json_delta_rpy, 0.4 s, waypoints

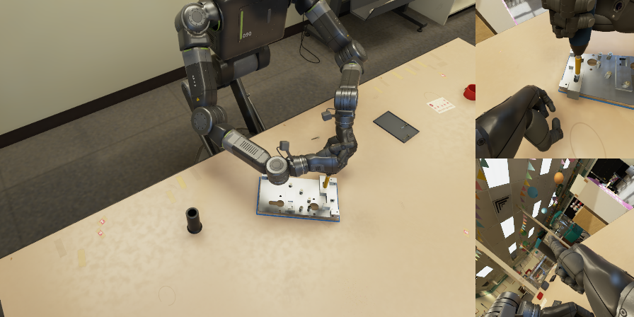R 603 -31 213, -23 97 12, 97 21 16, 0, tips 67 94 79, 21 35 72, 5 31 68, -11 27 63, -28 39 74. L 541 8 42, -24 -29 -93, -97 -3 26, 5, tips 17 -32 107, 18 -62 108, 6 -43 74, -10 -40 66, -21 -39 59. Base. Camera 1072 -720 1057, -54 35 -77, 54 84 0

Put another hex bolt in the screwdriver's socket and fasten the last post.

{"right": {"position": {"x": -0.2, "y": 0.3, "z": -4.3}, "rotation": {"roll": -0.3, "pitch": 0.1, "yaw": 0.0}, "thumb": {"thumb_x": -2.2, "thumb_y": 1.4, "thumb_z": 0.5}, "index": {"index_x": 0.1, "index_y": 0.2, "index_z": -4.8}, "middle": {"middle_x": 0.0, "middle_y": 2.3, "middle_z": -6.6}, "ring": {"ring_x": -0.7, "ring_y": 2.8, "ring_z": -4.3}, "little": {"little_x": 0.0, "little_y": 0.1, "little_z": -2.9}}, "left": {"position": {"x": 0.0, "y": -0.2, "z": 0.1}, "thumb": {"thumb_x": 0.0, "thumb_y": -0.1, "thumb_z": 0.0}, "index": {"index_x": 0.0, "index_y": 0.1, "index_z": -0.1}, "middle": {"middle_x": 0.0, "middle_y": -0.1, "middle_z": -0.1}, "ring": {"ring_x": 0.0, "ring_y": -0.4, "ring_z": -0.5}, "little": {"little_x": -0.3, "little_y": -0.4, "little_z": -0.1}}}
